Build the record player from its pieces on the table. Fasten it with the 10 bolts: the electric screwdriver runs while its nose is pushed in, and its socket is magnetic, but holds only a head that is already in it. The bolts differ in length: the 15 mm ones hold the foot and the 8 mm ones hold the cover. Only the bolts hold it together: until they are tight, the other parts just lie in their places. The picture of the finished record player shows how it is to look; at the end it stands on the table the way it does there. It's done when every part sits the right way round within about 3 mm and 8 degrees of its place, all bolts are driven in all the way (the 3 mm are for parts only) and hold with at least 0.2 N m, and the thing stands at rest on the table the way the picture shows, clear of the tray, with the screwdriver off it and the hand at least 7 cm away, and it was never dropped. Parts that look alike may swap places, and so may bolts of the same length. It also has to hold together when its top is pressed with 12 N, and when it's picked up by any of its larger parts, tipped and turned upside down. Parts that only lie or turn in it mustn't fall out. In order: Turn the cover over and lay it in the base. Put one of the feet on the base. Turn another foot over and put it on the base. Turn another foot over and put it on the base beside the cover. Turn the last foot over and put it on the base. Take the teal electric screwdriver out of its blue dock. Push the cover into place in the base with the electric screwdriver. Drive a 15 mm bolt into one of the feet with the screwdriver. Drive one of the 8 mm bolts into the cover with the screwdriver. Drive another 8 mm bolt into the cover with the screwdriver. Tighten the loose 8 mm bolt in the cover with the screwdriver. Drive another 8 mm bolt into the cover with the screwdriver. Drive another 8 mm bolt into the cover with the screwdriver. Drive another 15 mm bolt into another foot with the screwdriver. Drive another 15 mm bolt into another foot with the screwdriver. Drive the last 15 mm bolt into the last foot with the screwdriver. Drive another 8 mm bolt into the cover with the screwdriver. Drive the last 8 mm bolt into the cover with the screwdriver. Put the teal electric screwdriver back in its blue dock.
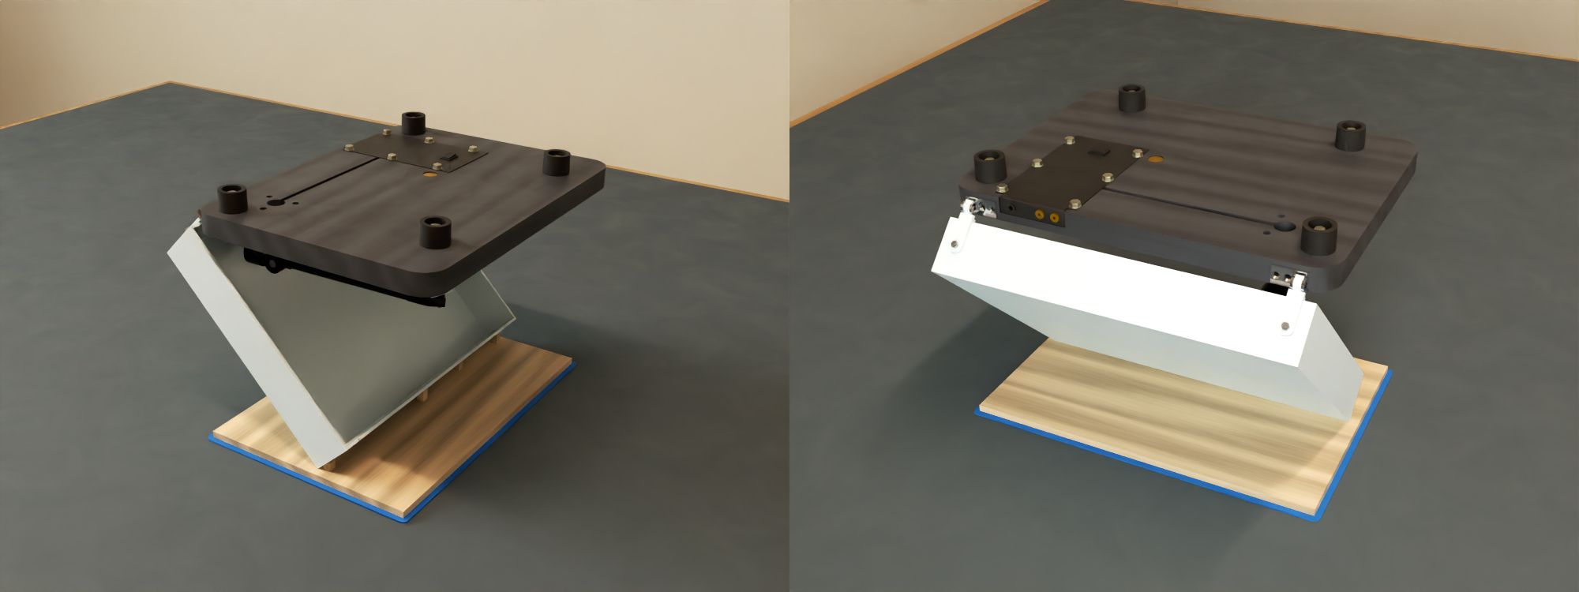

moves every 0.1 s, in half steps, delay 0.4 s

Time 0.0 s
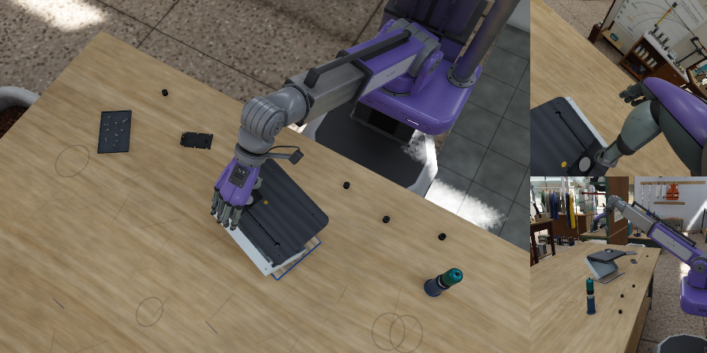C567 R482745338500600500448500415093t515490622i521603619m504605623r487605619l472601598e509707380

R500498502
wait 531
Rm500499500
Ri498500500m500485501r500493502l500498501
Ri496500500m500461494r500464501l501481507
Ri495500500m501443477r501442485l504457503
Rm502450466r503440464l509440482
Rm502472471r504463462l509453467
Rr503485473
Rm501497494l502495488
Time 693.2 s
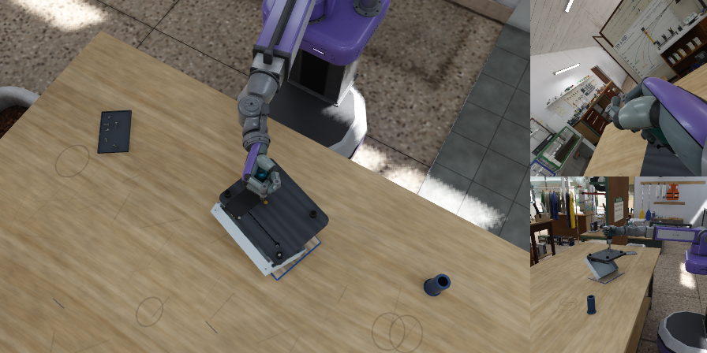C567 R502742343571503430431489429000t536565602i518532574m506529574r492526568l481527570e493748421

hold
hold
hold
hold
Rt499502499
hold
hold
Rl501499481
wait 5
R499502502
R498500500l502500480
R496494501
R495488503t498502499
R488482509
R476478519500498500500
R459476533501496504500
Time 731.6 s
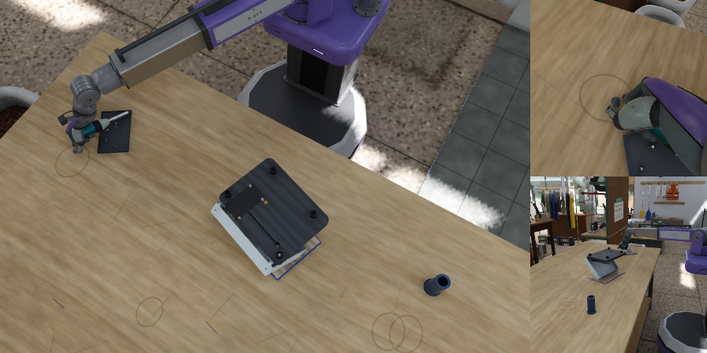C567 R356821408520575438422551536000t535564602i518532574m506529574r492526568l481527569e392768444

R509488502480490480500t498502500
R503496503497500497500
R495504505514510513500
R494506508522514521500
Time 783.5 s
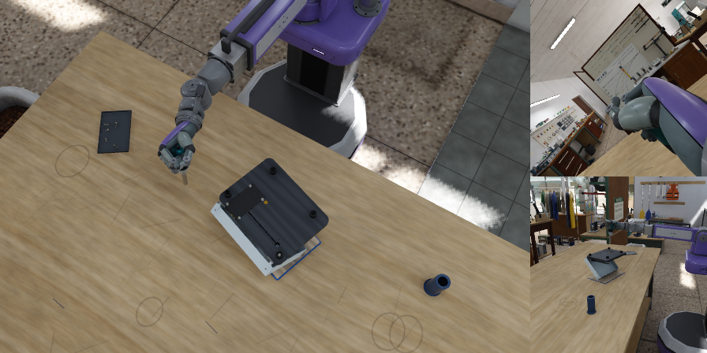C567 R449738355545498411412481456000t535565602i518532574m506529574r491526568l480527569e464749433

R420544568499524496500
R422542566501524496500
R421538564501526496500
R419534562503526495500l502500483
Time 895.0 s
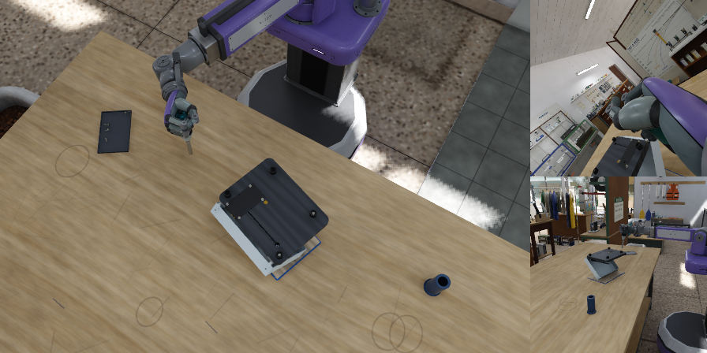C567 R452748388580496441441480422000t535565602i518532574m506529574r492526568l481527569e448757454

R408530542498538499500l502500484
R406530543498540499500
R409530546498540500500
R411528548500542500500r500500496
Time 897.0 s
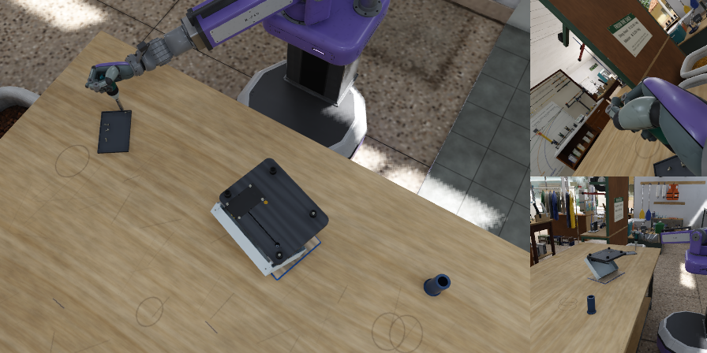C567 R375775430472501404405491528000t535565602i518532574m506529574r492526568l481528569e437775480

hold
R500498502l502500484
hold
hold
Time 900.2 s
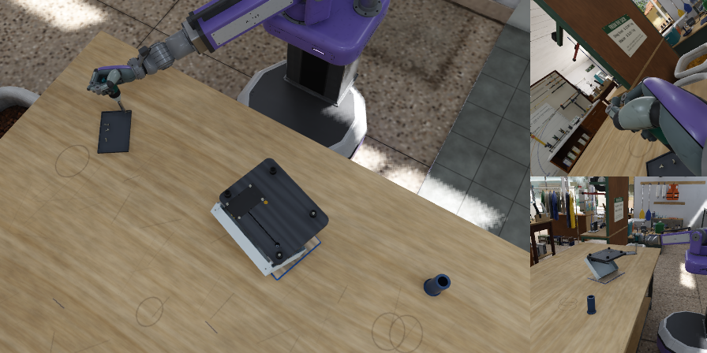C567 R374780431469501405405491530000t535565602i518532574m506529574r492526568l481527569e438779480

R504498483500470500500
R504498483502464500500
R504498483502462500500
R509498487502462500500
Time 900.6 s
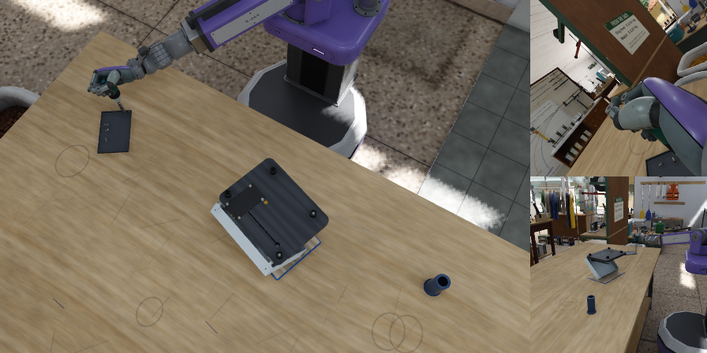C567 R374781430474502403404491525000t535565602i518532574m506529574r492526568l481527569e437779481

R515498494502462500500r500499496
R523498500502462500500
R525498502502462500500
R523498502500468502500
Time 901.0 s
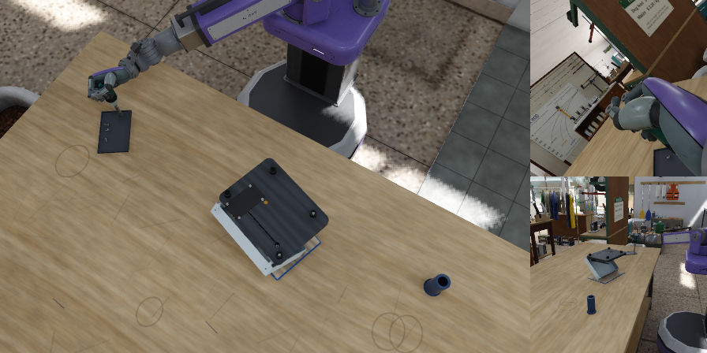C567 R376781426498501400400491502000t535565602i518532574m506529574r492526568l481527569e429780483

R517498504500474502500r500500496
R512500505500482500500
R508498508
R509498510t498501500
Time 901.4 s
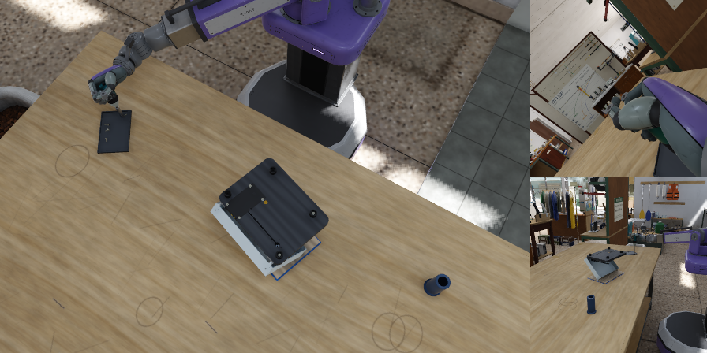C567 R381781425523502403403492477000t535565602i518532574m506529574r492526568l481527569e421780487

R509498510
R508498508t498502499l501499483
R506498507t498502499
R506498507r500501497
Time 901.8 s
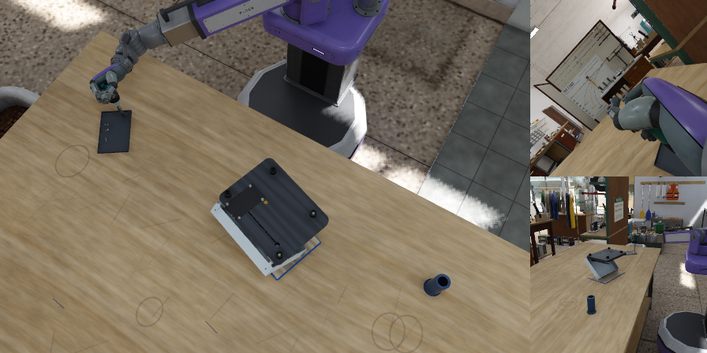C567 R384781426532502405406492468000t535565602i518532574m506529574r492526568l481528569e417780489

R505496505t498502499
R503494503l502500483
R502490501
R500490498r499500496
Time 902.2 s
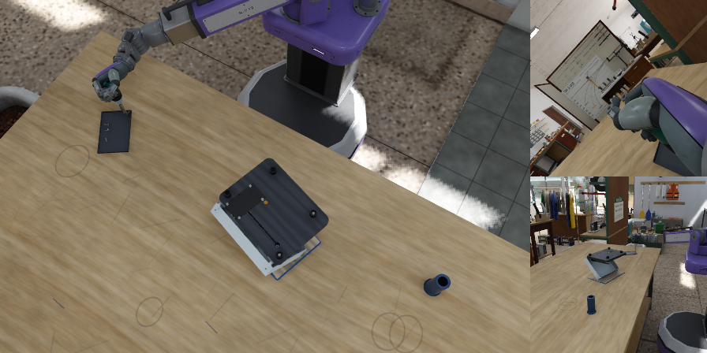C567 R385781428532501405406492468000t535565602i518532574m506529574r492526568l480527569e418780491

R499492496502500501500t498502499
R493494489508504500500
R489496480514508497500t498503499
R482504470521512493500t499501499
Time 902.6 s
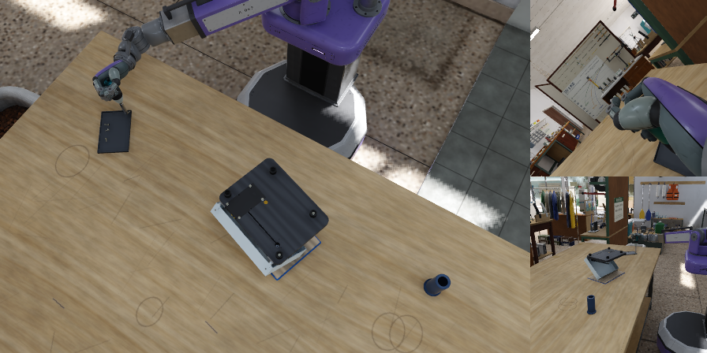C567 R386780428532501405406492468000t535565602i518532574m506529574r492526568l481527569e419780491

R477510460527518493500r500500496
R474516457531520492500
R474520457533522492500t500501500
R471524460535522491500
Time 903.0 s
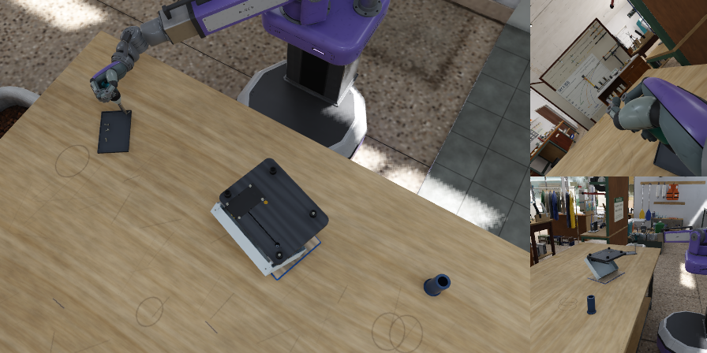C567 R384780425529506405405495470000t535565602i518532574m506529574r491526568l480527569e419777489

R470528462537522491500
R467528467535522491500t499501500
R467532469535522491500r500500496
R468534471535522491500
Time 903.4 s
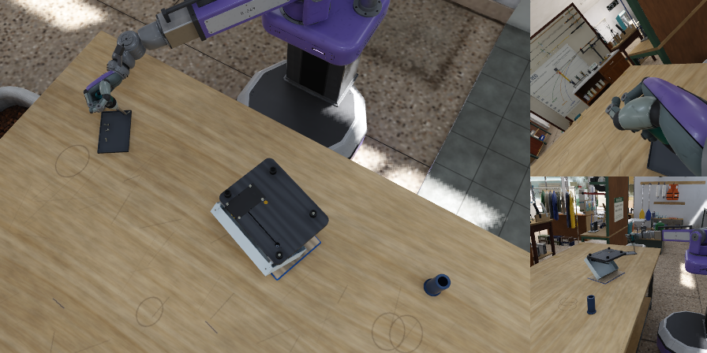C567 R378785417518524405402506483000t535565602i518532574m506529574r491526568l480527569e419771481

R468534473535522491500
R467536475535522491500l503500483
R468538479534522489500
R467540486534524489500
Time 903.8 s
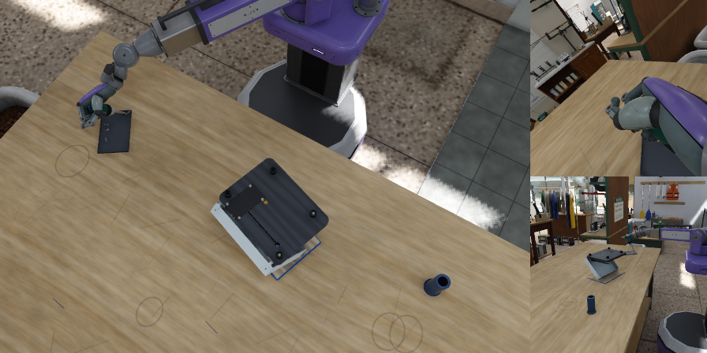C567 R371792410507544411401515500000t536564602i518532574m506529574r491526568l480527569e418767469

R468542488537522491500
R467544492537522491500l502500483
R468544496536522489500
R469544502534522489500
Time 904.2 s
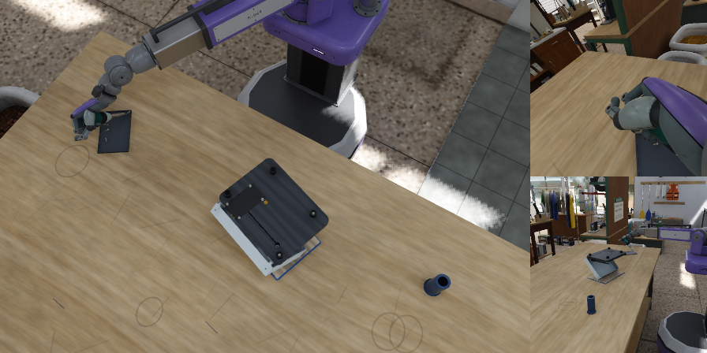C567 R364801406499563422404520518000t536564603i518532574m506529574r492526568l481528569e414765456

R472544505535522491500l502499483
R473542509535520491500
R477536508530518490500l501499483
R482528509523514492500r500500497
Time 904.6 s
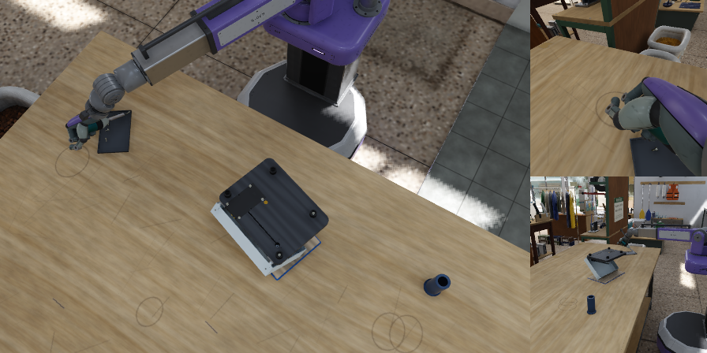C567 R357810405493579439409520536000t536564603i518532574m506529574r492526568l481528569e409765443

R489518507515508496500
R497506505510504498500l502500483
R500500502
hold
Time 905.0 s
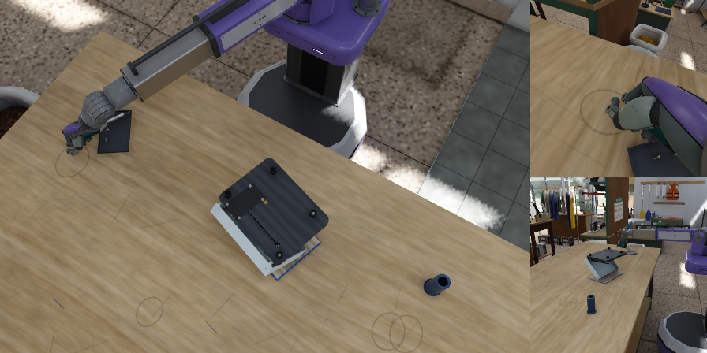C567 R351819406491590457416516551000t536564603i518532574m506529574r492526568l480527569e402768432

hold
hold
hold
hold
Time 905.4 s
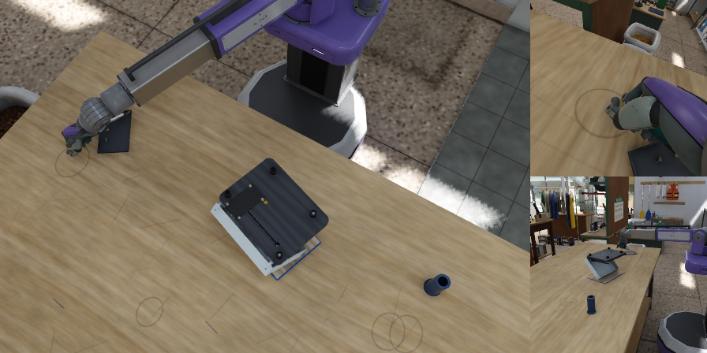C567 R350821407491592461417515554000t536564603i518532574m506529574r492526568l481528569e400770429

Rr500500496
hold
hold
hold
hold
hold
Rl502500482
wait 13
R501496504r499500497
R501498506505502505500
R501500506511504510500
R503500505511506512500
R501500506511506510500l502499483
R502500508
R503500505
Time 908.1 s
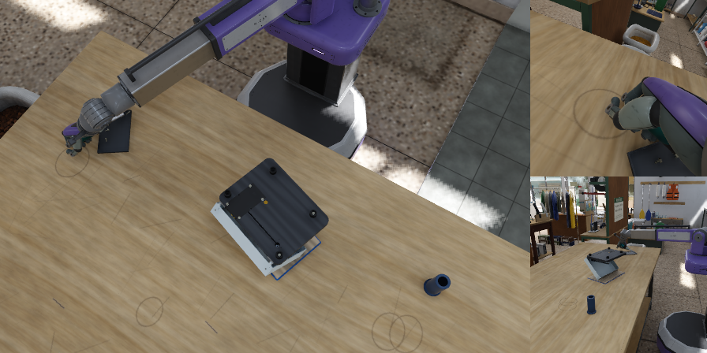C567 R350822408489592463417512555000t536564603i518532574m506529574r491526568l481528569e400770429

R505500505502500500500
R505498505
hold
R503496505r500500496
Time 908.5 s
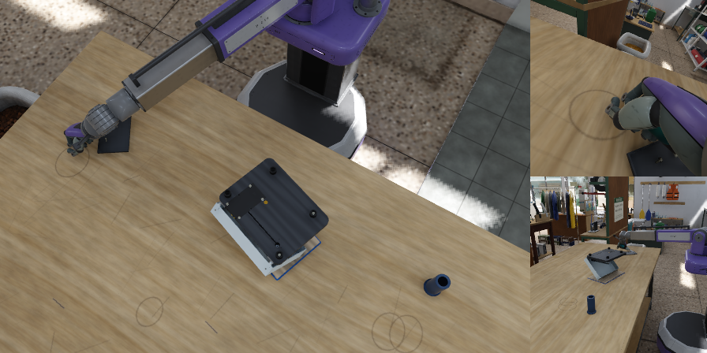C567 R350823409483593469419504558000t536564603i518532574m506529574r491526568l481527569e403773426

R505496503497498497500
R504496501494496493500
R504496501494496491500
R504496501494496491500
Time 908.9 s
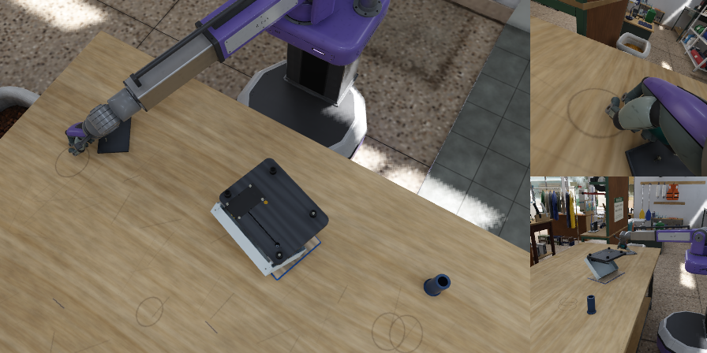C567 R351823409482593469419504558000t536564603i518532574m506529574r491526568l481527569e404773427

R506494499494496491500
R507496496491494488500
R509496496485492483500
R509494496485492483500r500501497
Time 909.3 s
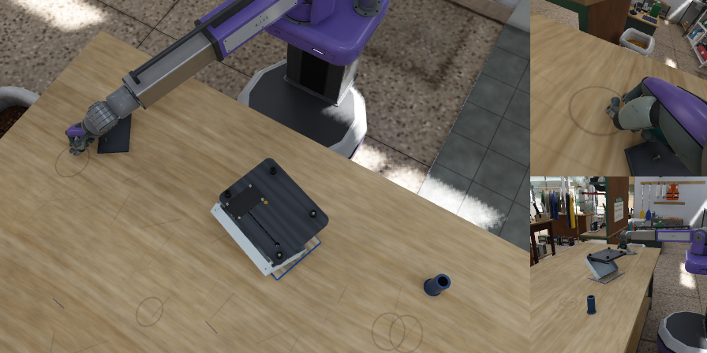C567 R352823409487593466418509556000t536564603i518532574m506529574r492526568l481527569e403772428

R502496501500498498500
R494498508514506513500
R490498511521512524500
R492496510518512520500r500500496
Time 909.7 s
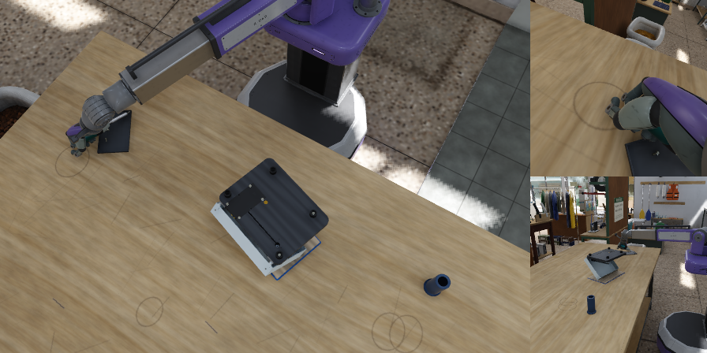C567 R353823408497591458417521551000t536564603i518532574m506529574r492526568l481527569e401770431

R502496501503502503500
R509496496488492486500
R511494493479488476500
R509492496483490482500
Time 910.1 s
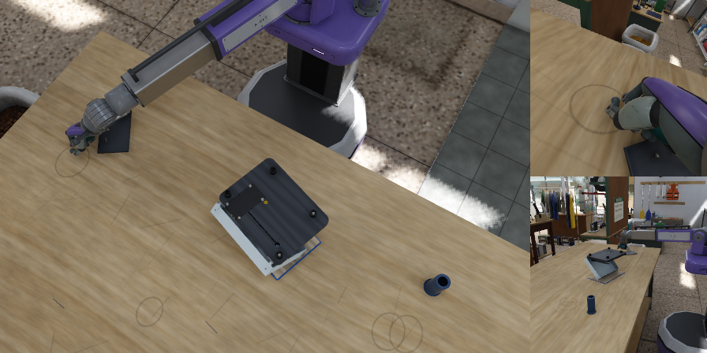C567 R352823409487593465418510556000t536565603i518532574m506529574r492526568l481527569e402771429

R502492501497498497500
R496494509512508514500
R492494510520512522500
R489494513523514525500
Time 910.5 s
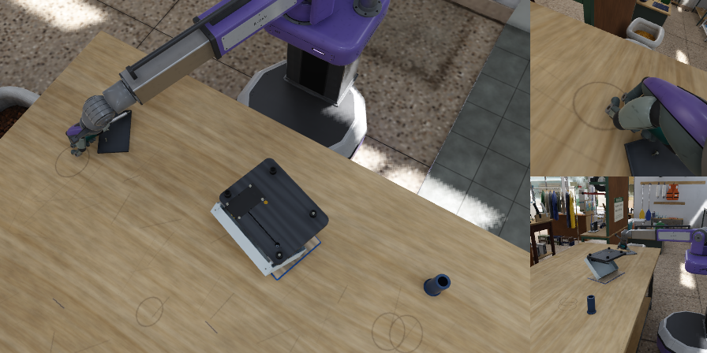C567 R353823408497591458417521551000t536565603i518532574m506529574r492526568l481527569e401770431

R490494511523514525500
R494494510518510520500
R500494502503502503500
R507496496490494484500
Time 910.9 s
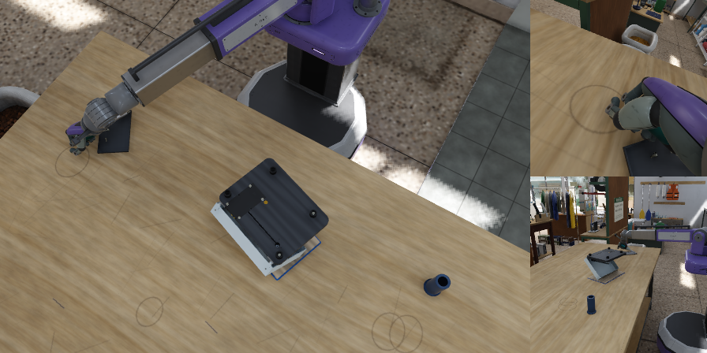C567 R352822409487593466418510556000t536565603i518532574m506529574r492526568l481527569e403771430

R513496493481488476500r500499496
R515494492479486474500
R513492493479486474500
R509492496482490480500
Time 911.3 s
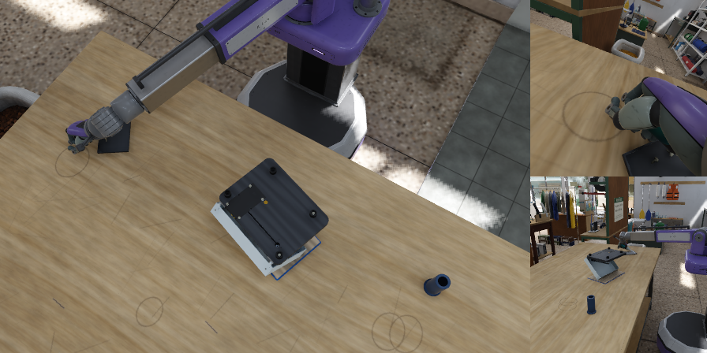C567 R351822411478594472420499560000t536565603i518532574m506529574r492526568l481527569e406774425

R500496502499498496500t498501499r499500497
R494498508514508513500t499501499l502500483
R492500508522512521500
R494498508517510518500
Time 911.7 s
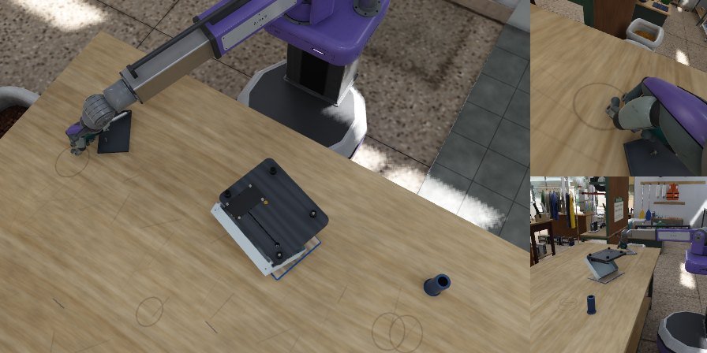C567 R354822408496591458417520551000t536564603i518532574m506529574r492526568l481527569e402770431

R500496502503502503500
R506494499491494490500
R505494497491494488500
R501492498
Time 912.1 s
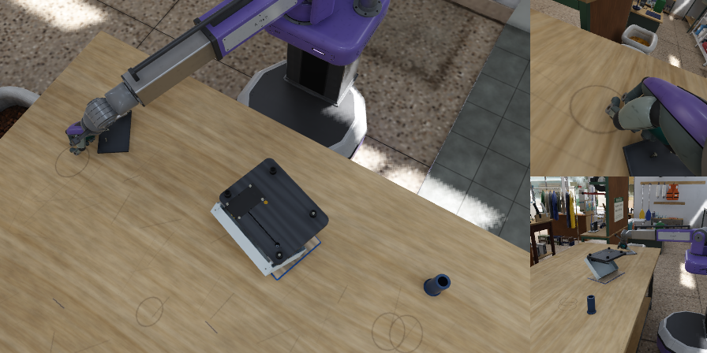C567 R352822409487593465418510556000t536565602i518532574m506529574r491526568l481528569e403771429

R497490495
R492486494r500501497
R489484490
R489484488
